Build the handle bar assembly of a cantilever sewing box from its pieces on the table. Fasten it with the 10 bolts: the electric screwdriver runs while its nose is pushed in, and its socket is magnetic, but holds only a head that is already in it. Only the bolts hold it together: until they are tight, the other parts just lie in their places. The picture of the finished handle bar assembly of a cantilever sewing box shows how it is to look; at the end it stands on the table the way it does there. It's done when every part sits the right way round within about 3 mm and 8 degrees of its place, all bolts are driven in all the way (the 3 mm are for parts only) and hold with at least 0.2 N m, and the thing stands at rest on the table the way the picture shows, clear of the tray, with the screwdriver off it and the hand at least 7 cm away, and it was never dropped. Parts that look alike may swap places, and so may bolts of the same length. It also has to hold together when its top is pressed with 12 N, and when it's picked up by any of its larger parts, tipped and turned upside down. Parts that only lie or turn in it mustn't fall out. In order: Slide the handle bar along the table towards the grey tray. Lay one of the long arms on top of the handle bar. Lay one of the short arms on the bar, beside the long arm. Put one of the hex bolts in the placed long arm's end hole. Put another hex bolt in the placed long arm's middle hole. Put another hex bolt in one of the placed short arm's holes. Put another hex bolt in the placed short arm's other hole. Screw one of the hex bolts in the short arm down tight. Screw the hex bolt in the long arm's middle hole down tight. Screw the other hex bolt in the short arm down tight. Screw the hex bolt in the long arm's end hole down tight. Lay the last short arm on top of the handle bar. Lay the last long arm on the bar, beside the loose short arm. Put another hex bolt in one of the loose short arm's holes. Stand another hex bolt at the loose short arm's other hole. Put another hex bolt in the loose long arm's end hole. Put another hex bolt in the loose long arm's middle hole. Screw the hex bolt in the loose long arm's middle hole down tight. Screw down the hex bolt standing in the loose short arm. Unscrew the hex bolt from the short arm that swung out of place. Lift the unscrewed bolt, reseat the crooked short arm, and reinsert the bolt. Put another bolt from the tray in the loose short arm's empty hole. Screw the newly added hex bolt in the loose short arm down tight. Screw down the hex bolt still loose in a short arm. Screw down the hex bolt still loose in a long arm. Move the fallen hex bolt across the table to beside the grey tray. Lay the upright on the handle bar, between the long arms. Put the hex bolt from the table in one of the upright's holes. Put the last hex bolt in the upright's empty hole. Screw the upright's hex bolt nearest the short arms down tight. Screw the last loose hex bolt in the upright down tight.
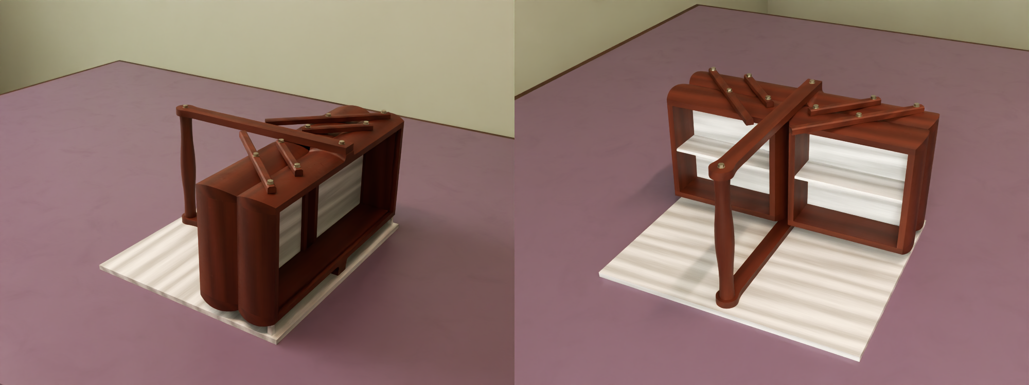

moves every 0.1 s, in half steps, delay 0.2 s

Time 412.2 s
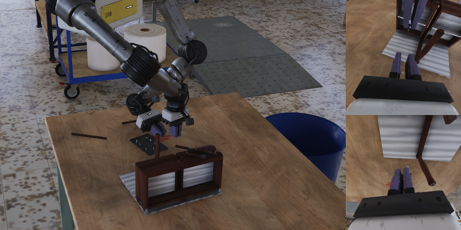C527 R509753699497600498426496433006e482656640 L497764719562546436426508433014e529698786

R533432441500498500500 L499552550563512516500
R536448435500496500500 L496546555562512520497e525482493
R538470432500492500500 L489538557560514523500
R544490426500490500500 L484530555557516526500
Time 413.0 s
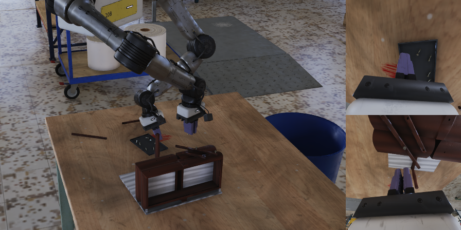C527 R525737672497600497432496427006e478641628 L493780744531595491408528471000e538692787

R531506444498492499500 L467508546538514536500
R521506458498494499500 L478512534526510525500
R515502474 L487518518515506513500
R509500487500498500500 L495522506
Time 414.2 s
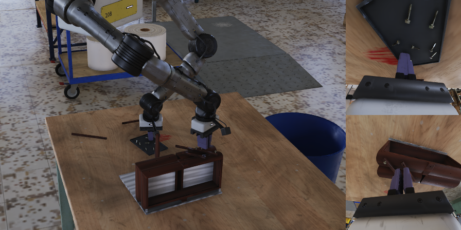C527 R534739656497600497438496422006e477643628 L485785753501597523401504490000e538692782

L501476508487500499500
L498468517480500498500
L498466520477500499500
L497472516477500499500
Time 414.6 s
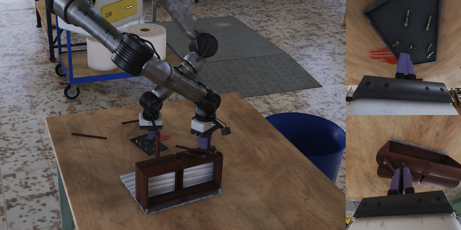C527 R534739656497600497438496422006e477643628 L485780754502599515401503490005e541690787

L498480509483500498500
L498488506490500499500
hold
hold
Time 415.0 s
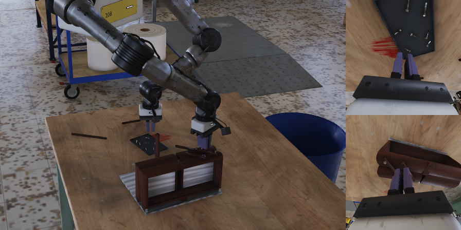C527 R534739656497600497438496422006e477643628 L485776757503600502401503489010e543688794

hold
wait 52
R501502498
R503508497
R505514497
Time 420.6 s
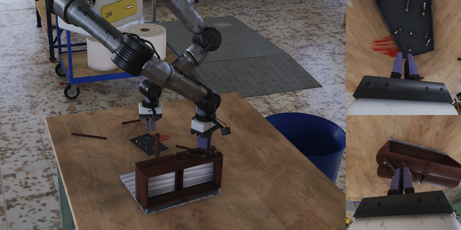C527 R534739655497600497438496422006e477643628 L484776757503600502401503489010e543688794

R507518495
R508520494
R507518495
R503512500e506504508
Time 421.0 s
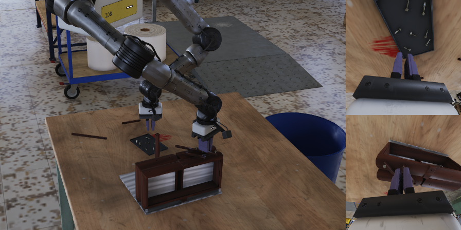C527 R536743654497600497438496422006e478646629 L485776757503600502401503489010e543688794

R502506501
hold
hold
hold
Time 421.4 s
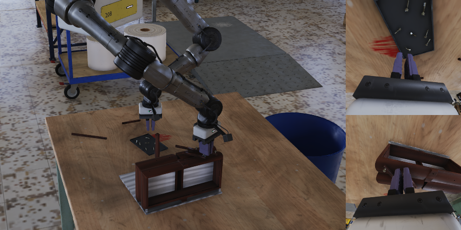C527 R536745654497600497438496422006e478647631 L485776757503600502401503489010e543688794

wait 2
R500500497
R498502496
R498506499
R500506500
R500506500
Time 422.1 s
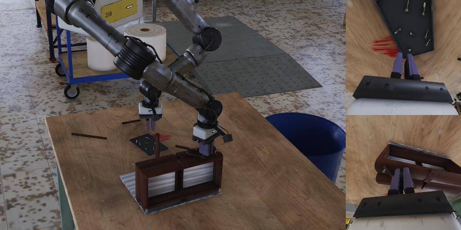C527 R536746654497600497438496422006e478647631 L484776757503600502401503489010e543688794

R500504500
hold
hold
hold
